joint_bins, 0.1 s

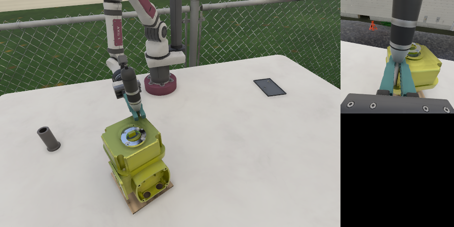R joints 40 32 135 101 82 -12, 445 -133 206, 96 19 -22, 20 -98 -2, 10. Camera 866 -125 561, -74 15 -65, 22 97 -4

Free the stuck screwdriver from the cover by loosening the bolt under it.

128 128 128 128 128 128 1
